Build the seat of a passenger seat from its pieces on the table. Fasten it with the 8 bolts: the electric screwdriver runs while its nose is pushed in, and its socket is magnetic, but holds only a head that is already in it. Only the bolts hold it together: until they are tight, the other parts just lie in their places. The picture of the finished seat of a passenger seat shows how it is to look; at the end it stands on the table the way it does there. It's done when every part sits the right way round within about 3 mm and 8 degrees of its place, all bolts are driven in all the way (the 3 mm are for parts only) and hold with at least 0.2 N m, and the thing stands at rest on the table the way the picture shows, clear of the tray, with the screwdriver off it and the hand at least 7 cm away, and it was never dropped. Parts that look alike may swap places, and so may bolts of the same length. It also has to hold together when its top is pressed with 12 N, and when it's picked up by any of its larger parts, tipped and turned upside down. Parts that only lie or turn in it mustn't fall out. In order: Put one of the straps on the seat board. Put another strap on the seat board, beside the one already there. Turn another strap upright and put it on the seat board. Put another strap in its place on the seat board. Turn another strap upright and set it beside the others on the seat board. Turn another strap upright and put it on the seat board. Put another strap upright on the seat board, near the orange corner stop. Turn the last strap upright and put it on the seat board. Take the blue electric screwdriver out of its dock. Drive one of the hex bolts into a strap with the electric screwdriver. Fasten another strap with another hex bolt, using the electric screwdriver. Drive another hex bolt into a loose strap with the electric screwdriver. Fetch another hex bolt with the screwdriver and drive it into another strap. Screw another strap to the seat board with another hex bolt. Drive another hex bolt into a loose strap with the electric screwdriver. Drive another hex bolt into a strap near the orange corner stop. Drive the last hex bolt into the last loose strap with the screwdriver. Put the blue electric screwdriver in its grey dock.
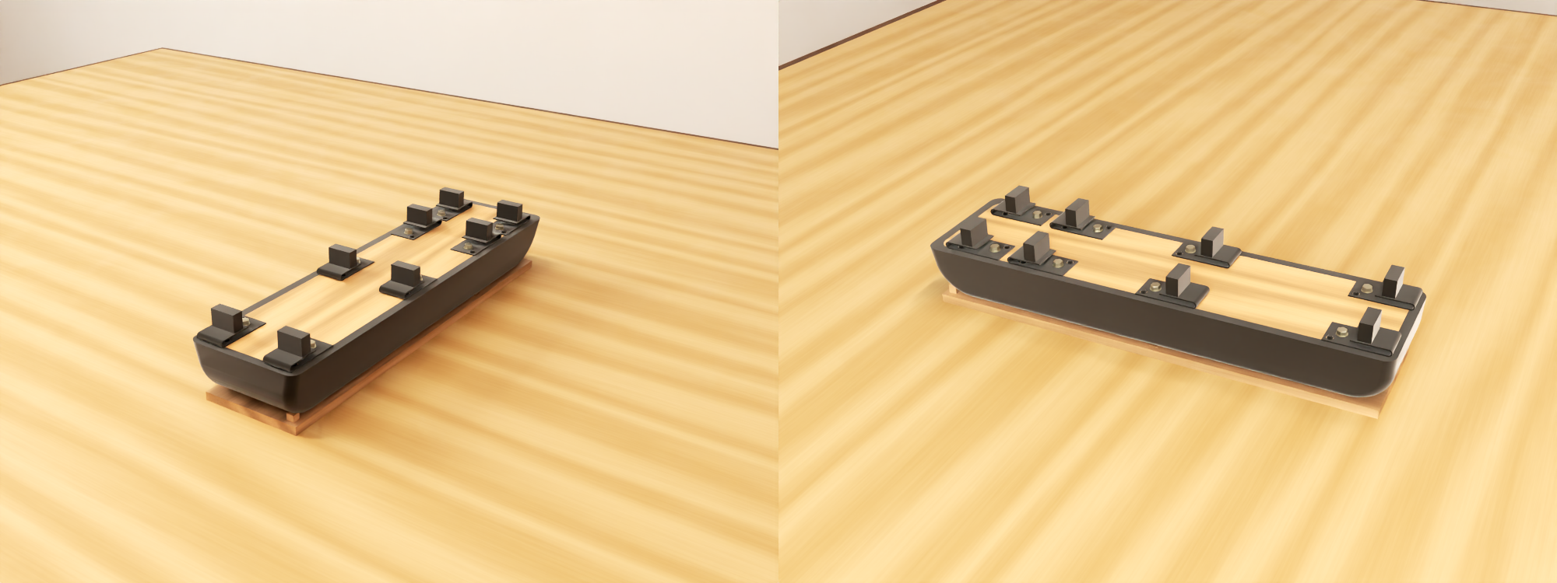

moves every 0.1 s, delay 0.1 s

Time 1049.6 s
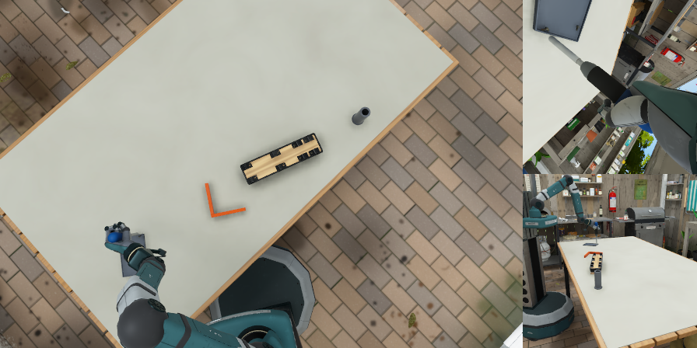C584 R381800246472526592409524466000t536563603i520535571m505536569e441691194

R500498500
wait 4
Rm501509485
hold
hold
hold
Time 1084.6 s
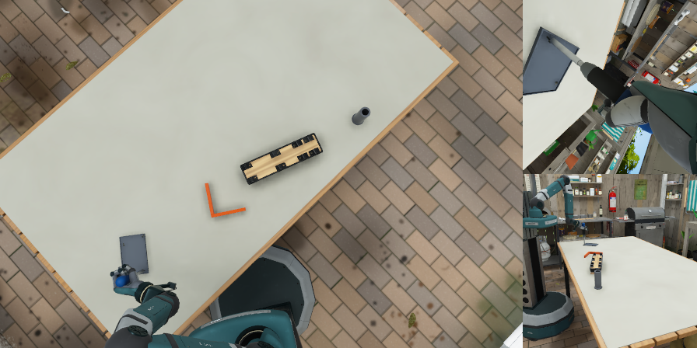C584 R385803210453527584418523447000t536563603i520535571m505536569e435690180

R498501496500499500500
R499501497
R500500498
R500497500i501510487
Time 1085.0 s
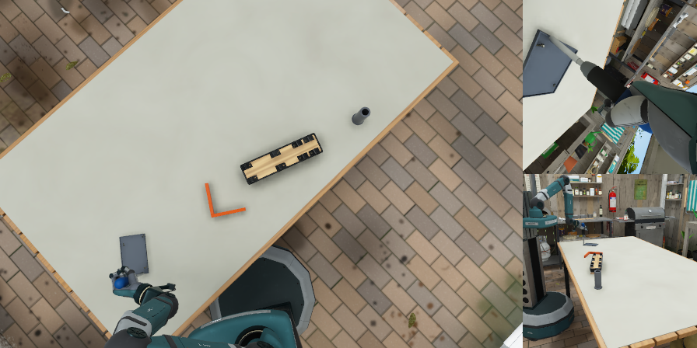C584 R384803208452527584419523446000t536563603i520535571m506536569e434690179

R500493502
R500491504
R499492506500501500500
R499494507
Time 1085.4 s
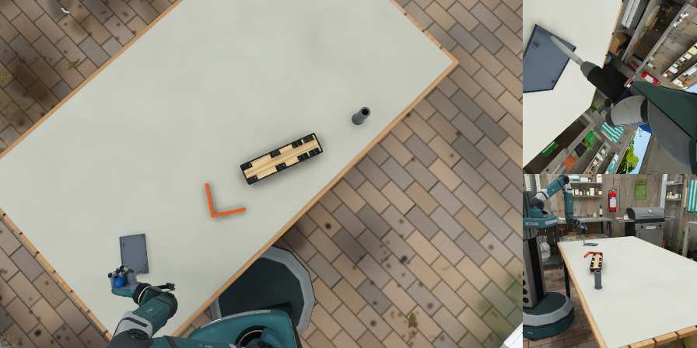C584 R384800209453526584419523447000t536563603i519535571m506536569e436688179

hold
R500498501499500500500
hold
hold
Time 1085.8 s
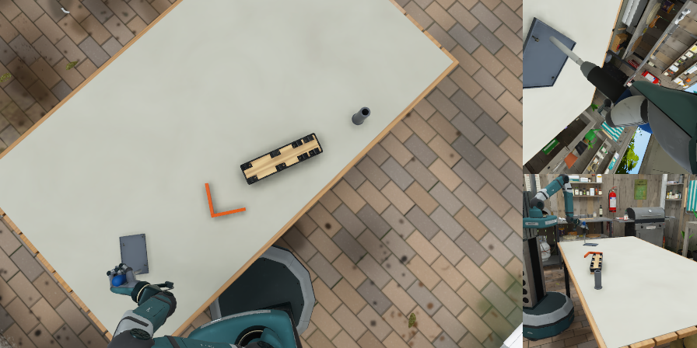C584 R383799211453526585418523448000t536563603i519535571m506536569e437687180

hold
hold
hold
hold
hold
hold
hold
Rm500509485
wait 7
Ri502510486
Rm501509485
hold
hold
hold
hold
hold
hold
Ri502510487
hold
hold
hold
hold
hold
Ri501510487
Rm500509485
hold
hold
hold
hold
